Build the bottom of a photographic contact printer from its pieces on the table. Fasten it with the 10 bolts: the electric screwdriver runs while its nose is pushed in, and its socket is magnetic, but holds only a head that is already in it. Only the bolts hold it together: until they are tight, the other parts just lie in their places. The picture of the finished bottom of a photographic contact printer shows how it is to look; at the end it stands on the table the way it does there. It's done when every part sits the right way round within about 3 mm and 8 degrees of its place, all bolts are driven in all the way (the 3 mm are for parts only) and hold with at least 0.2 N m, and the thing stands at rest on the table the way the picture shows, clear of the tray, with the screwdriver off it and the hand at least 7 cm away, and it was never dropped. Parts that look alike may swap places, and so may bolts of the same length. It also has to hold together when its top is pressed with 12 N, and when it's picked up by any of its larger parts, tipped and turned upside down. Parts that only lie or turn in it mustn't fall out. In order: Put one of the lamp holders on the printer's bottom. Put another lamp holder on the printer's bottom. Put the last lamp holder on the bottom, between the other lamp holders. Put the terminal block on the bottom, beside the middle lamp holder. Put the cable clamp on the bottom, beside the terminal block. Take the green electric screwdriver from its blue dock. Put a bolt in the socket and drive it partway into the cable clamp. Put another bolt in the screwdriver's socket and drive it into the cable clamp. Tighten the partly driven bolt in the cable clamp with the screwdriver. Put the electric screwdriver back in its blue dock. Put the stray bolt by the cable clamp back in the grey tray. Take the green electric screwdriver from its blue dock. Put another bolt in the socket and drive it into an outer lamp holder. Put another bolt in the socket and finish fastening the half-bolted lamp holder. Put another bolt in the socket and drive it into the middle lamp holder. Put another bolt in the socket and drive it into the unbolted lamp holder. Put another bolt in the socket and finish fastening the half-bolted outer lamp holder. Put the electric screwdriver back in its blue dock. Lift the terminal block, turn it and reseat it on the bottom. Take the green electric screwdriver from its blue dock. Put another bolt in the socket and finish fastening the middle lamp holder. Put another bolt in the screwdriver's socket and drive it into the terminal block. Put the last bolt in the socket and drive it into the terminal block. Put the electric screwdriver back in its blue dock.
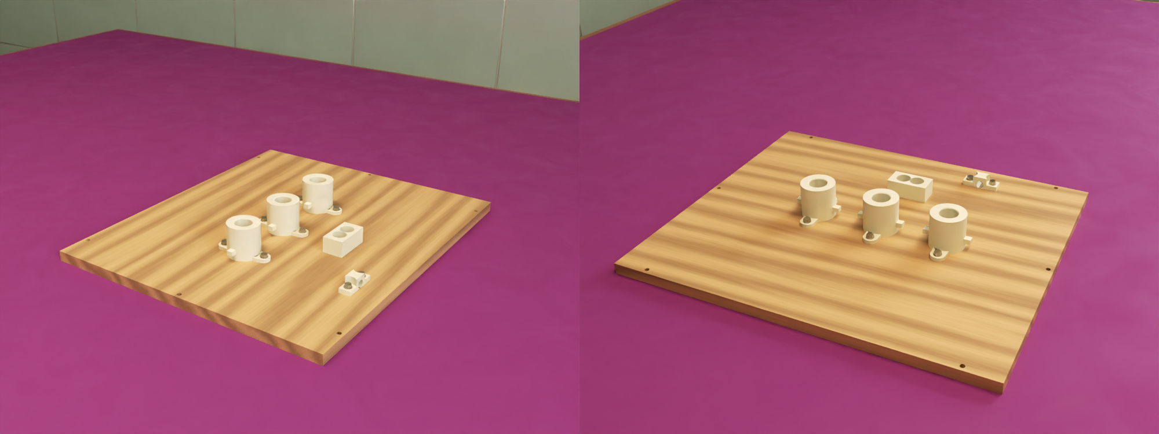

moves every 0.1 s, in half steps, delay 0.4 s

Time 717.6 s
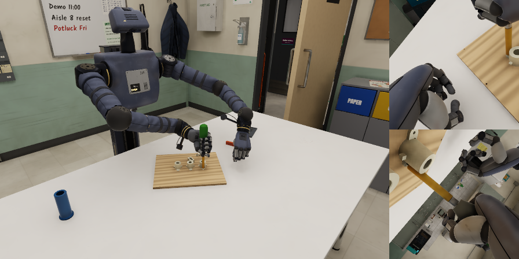C523 R510622468513509401598515514000t536564602i519534573m505533572r491528569l479528568e427581462 L545645492483599502510500600004t518467606i518439608m506456574r490460566l479461559e537585589

hold
hold
R500506500
Rt497503499
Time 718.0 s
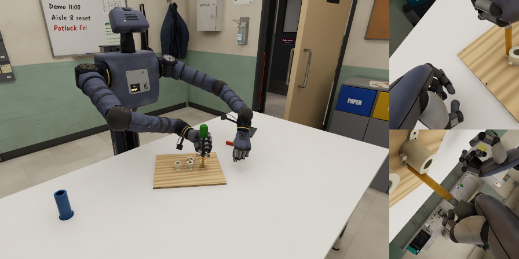C523 R510623468513509401598515514000t536563602i519534573m505533572r491528569l479528568e427581462 L545645492483599502510500600004t518467606i518439608m506456574r490460566l479461559e537585589

Rr498514482
Rm500510484
Rt498502499
hold
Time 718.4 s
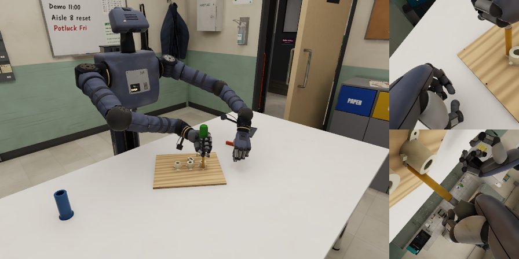C523 R510623468513510401598515514000t536563602i519534573m505533572r491528569l479528568e427581462 L545645492483599502510500600004t518467606i518439608m506456574r490460566l479461559e537585589

hold
hold
hold
hold
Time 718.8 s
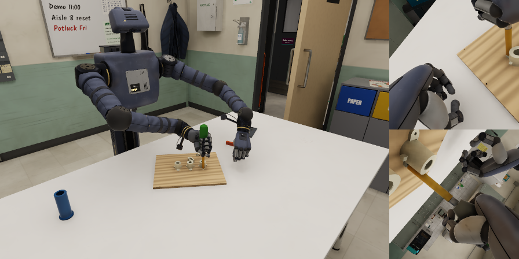C523 R510623468513510401598515514000t536563603i519534573m505533572r491528569l479528568e427581462 L545645492483599502510500600004t518467606i518439608m506456574r490460566l479461559e537585589

R498504501m501510484
hold
R498506501
hold
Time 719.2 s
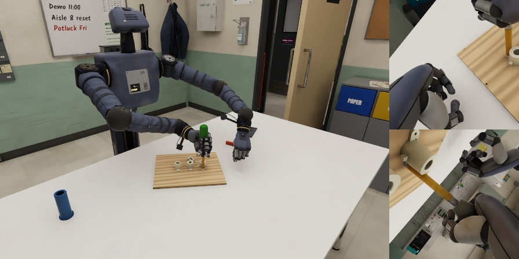C523 R510623468513510401598515514000t536563603i519534573m505533572r491528569l479528568e427581463 L545645492483599502510500600004t518467606i518439608m506456574r490460566l479461559e537585589

R500506500
Rm500510484
hold
R500506500r499514481
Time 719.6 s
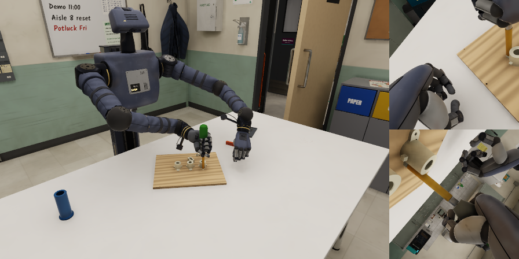C523 R510623468513509401598515514000t536563603i519534573m506533572r491528569l479528568e427581463 L545645492483599502510500600004t518467606i518439608m506456574r490460566l479461559e537585589

hold
R500506500
hold
R500508500
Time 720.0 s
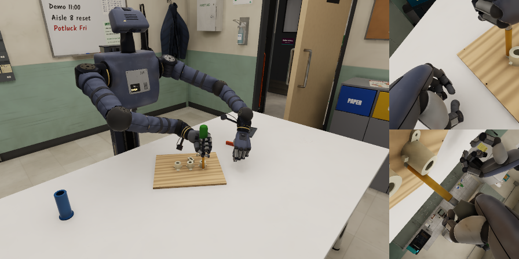C523 R510623468513509401598515514000t536563603i519534573m506533572r491528569l479528568e427581463 L545645492483599502510500600004t518467606i518439608m506456574r490460566l479461559e537585589

hold
hold
Rm500510484
hold
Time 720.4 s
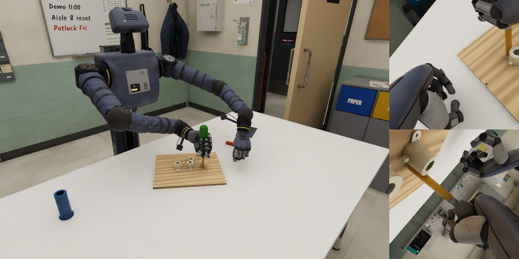C523 R510623468513509401598515514000t536563603i519534573m506533572r491528569l479528568e427581463 L545645492483599502510500600004t518467606i518439608m506456574r490460566l479461559e537585589

hold
hold
Ri503511483
hold
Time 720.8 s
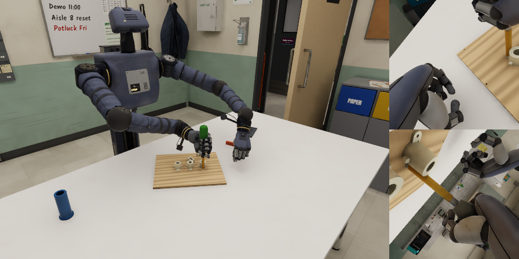C523 R510624468513510401598515514000t536563603i519535573m506533573r491529569l479528568e427582463 L545645492483599501510500600004t518467606i518439608m506456574r490460566l479461559e537585589

hold
Rt498502499
Rm499510484
Ri502511483
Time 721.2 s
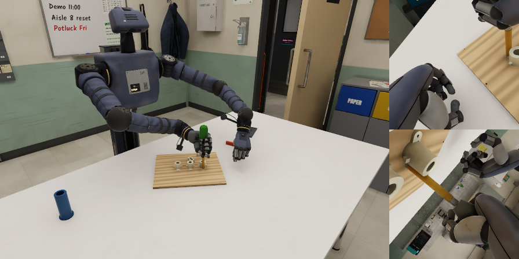C523 R510624468513510401598515514000t536563603i520534573m506533572r491528569l479528568e427582463 L545645492483599501510500600004t518467606i518439608m506456574r490460566l479461559e537585589

hold
hold
hold
Rr498514481
Rm500509484
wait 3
R500502500
R500500500
R501500502497492499500e499490494
R504502503497484499500
R504500503498488501500m500509484
R501498502
R500496500500498500500
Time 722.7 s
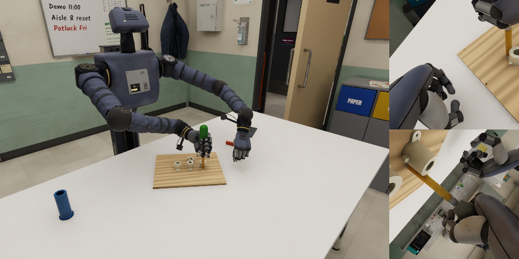C523 R510623468513510401598515514000t536563603i520534573m505533572r491528569l479528568e427581463 L545645492483599502510500600004t518467606i518439608m506456574r490460566l479461559e537585589

R500496500
R500494500500500500500
R498492501500502500500
R498490501
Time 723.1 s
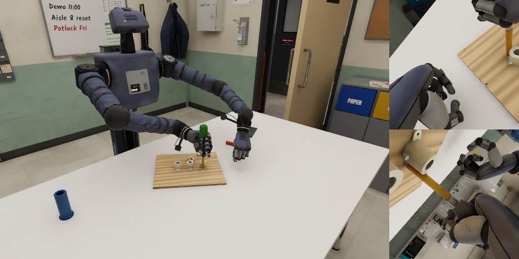C523 R511623468520509402597515521000t536563603i520534573m505533572r491528569l479528568e426579461 L545645492483599502509500600004t518467606i518439608m506456574r490460566l479461559e537585590

R498490501
R499492498m500509483
R500494500
hold
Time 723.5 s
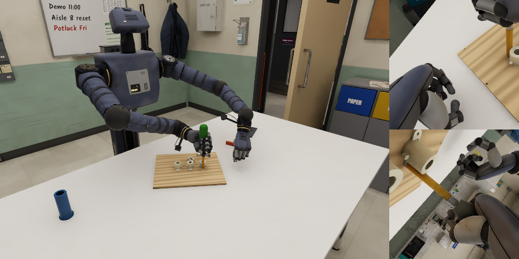C523 R511623468520508402597515521000t536563603i520534573m505533572r491528569l479528568e426579461 L546646491483598502509500600004t518467606i518439608m506456574r490460566l479461559e537585590

R499496503
hold
hold
Rm500510484r499514482
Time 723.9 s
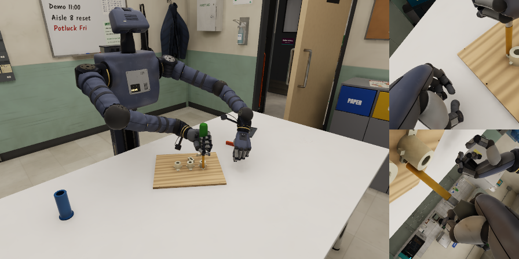C523 R511621468520508402597515521000t536563603i520534573m505533572r491528569l479528568e426578460 L545645491483599502509500600004t518467606i518439608m506456574r490460566l479461559e537585590

hold
hold
hold
hold
hold
hold
hold
hold
hold
hold
hold
hold
hold
Rr498514481
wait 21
Ri502511484
hold
hold
hold
hold
hold
hold
hold
hold
Ri502511483
hold
hold
hold
L499500503500498500500
R499490498 L504500512500492500500
R499478498 L509500527499484498500
R496462497 L517498550499472498500
R495450498504500498500 L524498569499460498500
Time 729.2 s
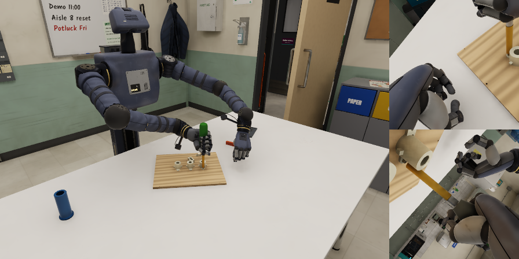C523 R511621468520508402597515521000t536563603i520535573m506533572r491528569l479528568e426578460 L545646491483599502509500600004t518467606i518439608m506456574r490460566l479461559e537585590

R497442499509500495500e492466484 L531500585499450498500
R504442503518500491500 L534500595499442498500
R514450509527498483500 L536498601497438499500
R521464514536498479500 L538496600497438499500
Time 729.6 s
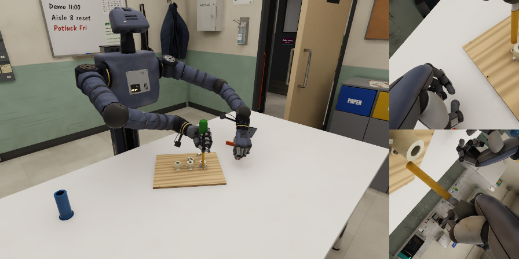C523 R511615468520508402597515521000t536563603i520535573m506533572r491528569l479528568e425576459 L548646499484599499494500600004t518467606i518439608m506456574r490460566l479461559e539584597

R527480517547498473500e489510497 L539494597499438498500
R530490523552496471500m499510484 L536494596500438500500
R532502526555498471500r499514482 L535496599499436498500
R533508528557498471500 L536496601499436498500
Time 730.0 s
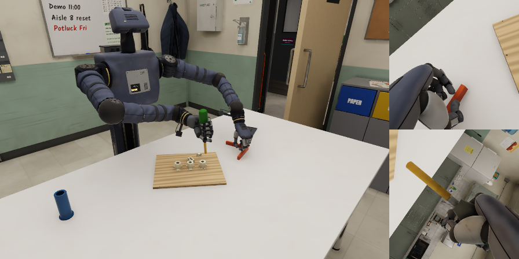C523 R513605469522521405597502523000t536563603i520535573m506533572r491528569l479528568e423571456 L556645519488599491453502588004t518467606i518439608m506456574r490460566l479461559e538579619

R530512532558498472500e491542509 L537496598499438498500
R526514532559500474500m500510484 L539496597499438498500
R526518534559500474500 L538498595499436498500
R526522536558502477500e492546520 L538500595499436498500
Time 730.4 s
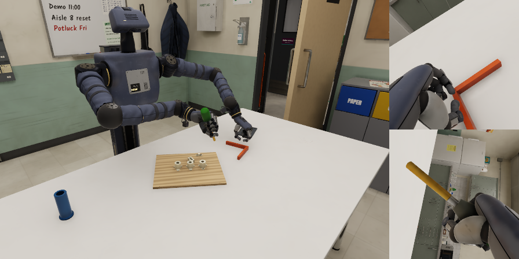C523 R520606474531549419594474520000t536563603i520535573m505533572r491528569l479528568e421576456 L564644540494599486419504558004t518467606i518439608m506456574r490460566l479461559e534574635

R523520535552502480500 L537502598499438498500
R520516530544500484500 L537502602499438498500
R514512522532500488500 L537500602499436498500
R510506515521500493500r498514481 L536498596500438500500
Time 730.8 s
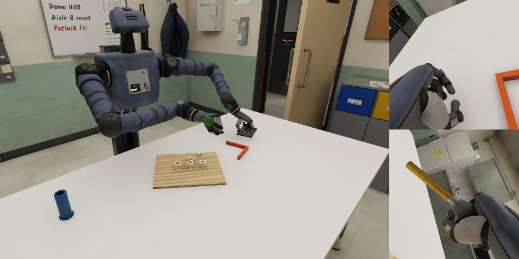C523 R527610482543572445587450503000t536563603i520535573m505533572r492529569l479528568e419586459 L573644560503599484401505515004t518467606i518439608m506456574r490460566l479461559e530568644

R504500507510500497500 L532496583500446500500
L526498568502454499500
R498496501 L519498549502466499500
L510498533500478500500
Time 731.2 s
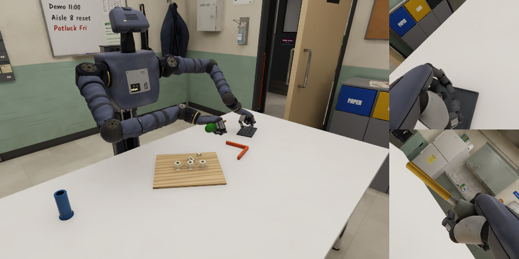C523 R531614489551580467581443486000t536563603i520535573m505533572r492528569l479528568e418594464 L582644582511598486405507469004t518467606i518439608m506456574r490460566l479461559e528563649

L505498518
L501498506500496500500
hold
Rm500510484
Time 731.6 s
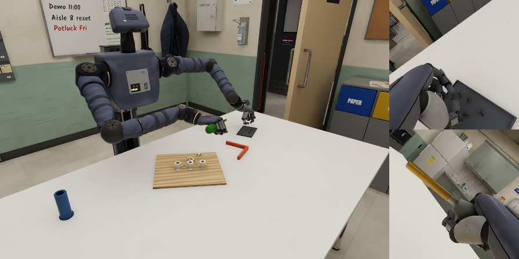C523 R531615489551580469580442485000t536563603i520534573m505533572r491528569l479528568e418595464 L587644595515598490418507442004t518467606i518439608m506456574r490460566l479461559e527561650

hold
hold
hold
hold
hold
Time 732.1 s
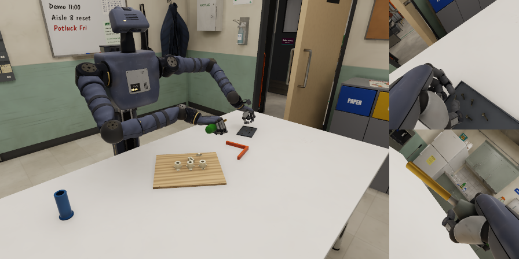C523 R531614489551580469580442485000t536563603i520534573m505533572r491528569l479528568e418595465 L587643596515598491420507440004t518467606i518439608m506456574r490460566l479461559e527561650

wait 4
L501508497
L504518491t500501500i500499499
L507534487
L508546485501500497500i500499500
L507546487e510530477
L504538491
R498498501 L503522496
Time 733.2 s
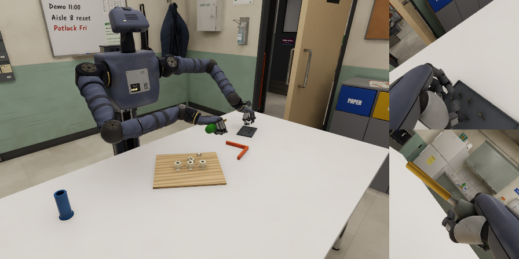C523 R531614489551580469580442485000t536563603i520534573m505533572r491528569l479528568e418595465 L588646595515598490420507440004t518467606i518439608m506456574r490460566l479461559e527562649

L497514499
hold
L499504503
L499504503t500496501i501505500
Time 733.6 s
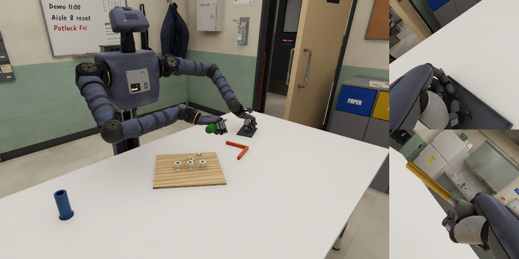C523 R531614489551580469580442485000t536563603i520534573m505533572r491528569l479528568e418595465 L590655593516598491420508440005t518467606i518438608m506456574r490460566l479461559e529569644

hold
Li500505500
Li500505500
Li500505500
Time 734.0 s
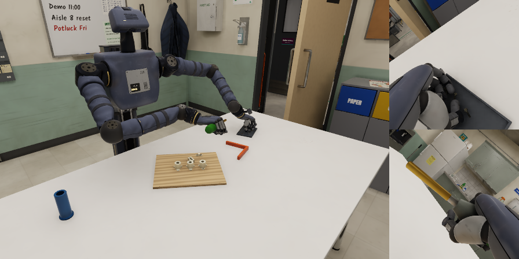C523 R531614489552580469580442485000t536563603i520534573m505533572r491528569l479528568e418595465 L589656592517598491420508440004t518467605i518438608m506456574r490460566l479461559e529570644

Lt499499501i500505499
Lt499498501
Rr499514482 Lt499497501i500502500
Lt500501501i500501500
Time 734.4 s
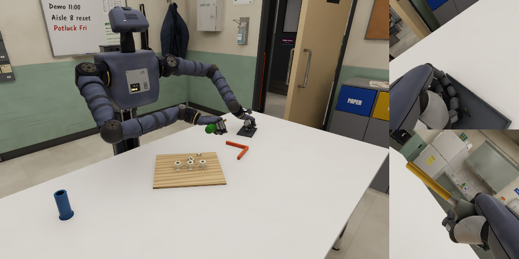C523 R531615489552580469580442485000t536563603i520534573m505533572r491528569l479528568e418595465 L589656592516598491420508440000t518462605i519445608m506456574r490460566l479461559e529570644

Lt500500499i501503498m500500499r500500498l500500499
Lm500500498
Lt500499500i500501500m500500499r500500499
Lt500500501i500498501m500500501r500500501l500500501
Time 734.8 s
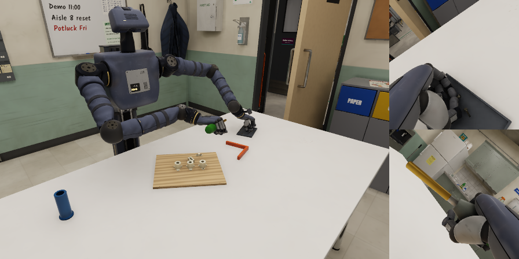C523 R531614489552580469580442485000t536563603i520535573m505533572r491528569l479528568e418595465 L589656592517598491420508440000t518461606i519447608m506456574r490460566l479461559e529570644

Lt500502501i499497501
Rr498514482 Lt500504501i499495501r500500501
Lt500506502i499493500
Lt500507503i499492500
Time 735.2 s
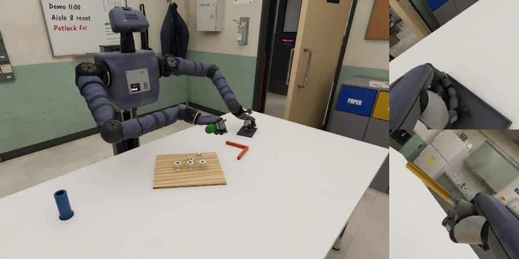C523 R531615489551580469580442485000t536563603i520535573m505533572r492529569l479528568e418595465 L589656592517598491420508440000t518462605i519448608m506456573r490460565l479461558e529570644

Lt499508503i499493500
Lt499508502i500498500
Lt499507502i500501500
Lt499506502
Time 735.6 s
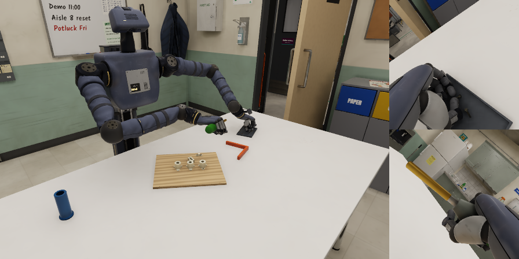C523 R531614489551580469580442485000t536563603i520535573m505533572r491528569l479528568e418595465 L589656593517598491420508440000t518463605i519442608m506456574r490460566l479461559e529570644

L497500499
L497496499t499505503
L498486501
L497474504
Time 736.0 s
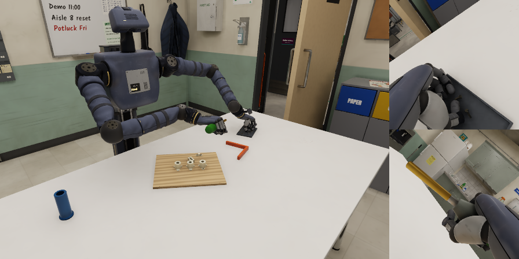C523 R531614489552580469580442485000t536563603i520535573m505533572r491528569l479528568e418595465 L590656593517598491420508440005t518468605i518439608m506456574r490460566l479461560e529570644

L493458508t500497500
Rr498514481 L489450513t500494498
L488452515
L490464512t500496499
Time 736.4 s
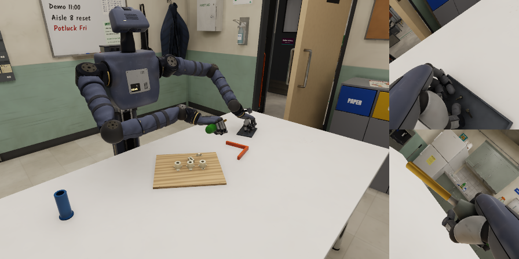C523 R531615489551580469580442485000t536563603i520535573m505533572r491528569l479528568e418595465 L589654593516598491420508440010t517473608i518439608m506456574r490460566l479461560e529569644

L494482505
Rm501510485
hold
L501500502
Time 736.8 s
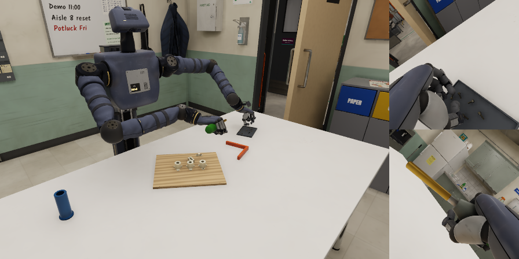C523 R531614489551580469580442485000t536563603i520534573m505533572r491528569l479528568e418595465 L587644595517598491420508440005t517468606i518439608m506456574r490460566l479461560e528562648

hold
Rm500510484
Rr499514481
hold
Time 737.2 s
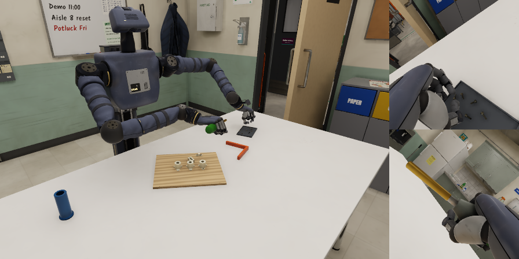C523 R531615489551580469580442485000t536563603i520535573m506533573r491528569l479528568e418595465 L587643596516598491420508440003t517466606i518439608m506456574r490460566l479461560e527561650

hold
Rm500510484
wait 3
L499500498500502500500
L502512495500506500500
Rm499510484 L505526488500510500500
L510540484500512500500
L512548480500514500500
L508544485500510500500
L503532492500506500500
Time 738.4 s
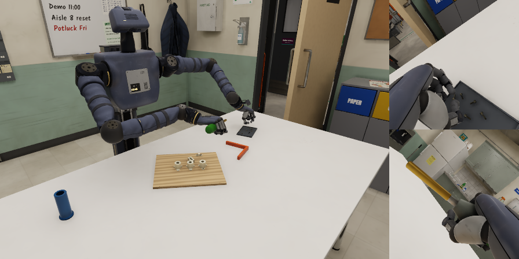C523 R531615489551580469580442485000t536563603i520535573m506533573r491528569l479528568e418595465 L587644595516598490419508441003t517466606i518439608m506456574r490460566l479461560e527561649

Rm500510484 L499518498
L498508501
L498504501
Ri502511482
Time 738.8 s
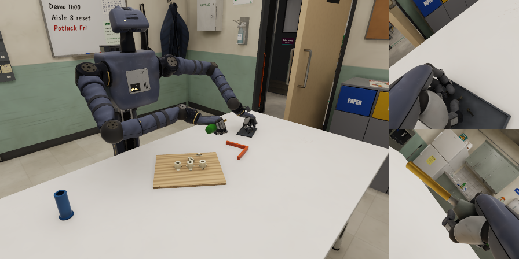C523 R531615489551580469580442485000t536563603i520535573m505533573r491528569l479528568e418595465 L589653592515598489415507449003t517466606i518439608m506456574r490460566l479461560e529567646

Rr498514482l498512478 Lt500499501i500502500
Lt500501500i500502499r500500499
Lt501500500i500503499m500500497r500500497l500500498
Rl499513478 Lt500499500i500503499
Lt500499500m500500497r500500497l501500497
Lt500499500i500502499m500500497r500500497
